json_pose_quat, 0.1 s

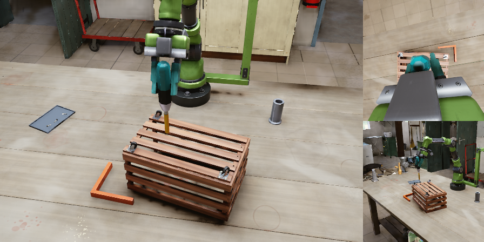R 535 18 370, 48 0 -87, -2 -100 -1, 34. Camera 1207 175 805, -78 -14 -61, -16 99 -1
{"arm": {"position": [0.535, 0.018, 0.370], "rotation": [0.001, -0.968, 0.012, -0.250], "gripper": 0.034}}

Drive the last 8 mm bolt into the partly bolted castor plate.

{"arm": {"position": [0.534, -0.032, 0.363], "rotation": [-0.021, -0.963, 0.082, -0.257], "gripper": 0.000}}
